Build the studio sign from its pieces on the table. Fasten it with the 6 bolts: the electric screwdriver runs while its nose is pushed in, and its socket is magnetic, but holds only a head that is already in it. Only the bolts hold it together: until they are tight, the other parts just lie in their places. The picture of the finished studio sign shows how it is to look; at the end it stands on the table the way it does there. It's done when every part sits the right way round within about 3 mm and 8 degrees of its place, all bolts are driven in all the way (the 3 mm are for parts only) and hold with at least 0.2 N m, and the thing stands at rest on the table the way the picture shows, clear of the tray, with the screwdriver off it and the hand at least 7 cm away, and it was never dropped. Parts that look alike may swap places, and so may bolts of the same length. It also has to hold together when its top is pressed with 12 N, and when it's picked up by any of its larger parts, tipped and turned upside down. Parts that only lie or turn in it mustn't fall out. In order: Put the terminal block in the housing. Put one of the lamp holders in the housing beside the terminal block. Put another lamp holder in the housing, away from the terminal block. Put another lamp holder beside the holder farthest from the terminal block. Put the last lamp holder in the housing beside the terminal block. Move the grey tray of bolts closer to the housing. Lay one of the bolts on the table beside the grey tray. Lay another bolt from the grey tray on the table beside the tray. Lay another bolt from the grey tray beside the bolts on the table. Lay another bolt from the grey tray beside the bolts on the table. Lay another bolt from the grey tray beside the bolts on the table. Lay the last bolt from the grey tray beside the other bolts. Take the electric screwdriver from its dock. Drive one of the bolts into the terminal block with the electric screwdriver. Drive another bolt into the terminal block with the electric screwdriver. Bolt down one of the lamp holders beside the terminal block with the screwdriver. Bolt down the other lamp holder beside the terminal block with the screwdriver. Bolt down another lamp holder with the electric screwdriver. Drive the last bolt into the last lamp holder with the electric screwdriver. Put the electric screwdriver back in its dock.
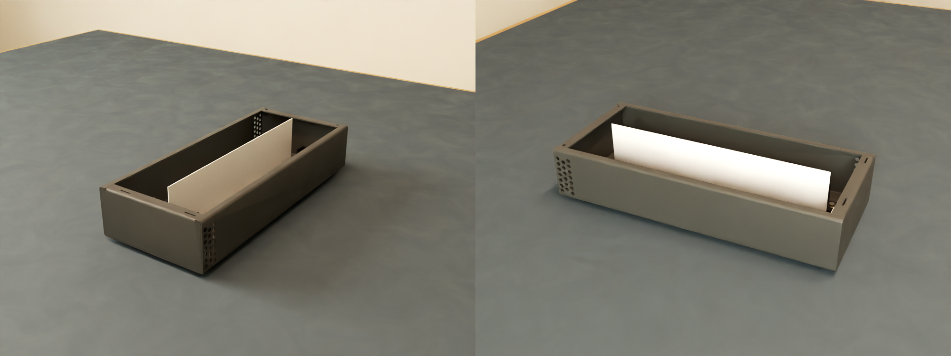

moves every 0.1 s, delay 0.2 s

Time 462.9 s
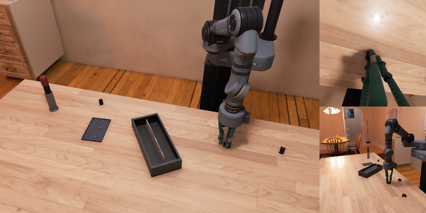C540 R571716448500600500429500429022e569584457

hold
R500500500500500500515
R500500500500500500509
hold
hold
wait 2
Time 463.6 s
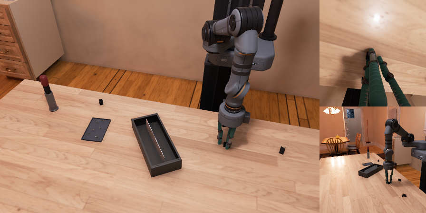C540 R571716448500600500429500429031e569584457

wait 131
R500497500
R499494500
R499489500500501500500
R499485501500504499513
R498483500500511496500
R497485501500519493500
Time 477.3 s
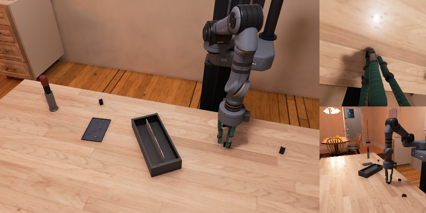C540 R570713448501600500428500430031e568580459

R496490501500529489500
R497495501501537486500
R497498501503541483500
R496500501505543482500
R495501501508543481500
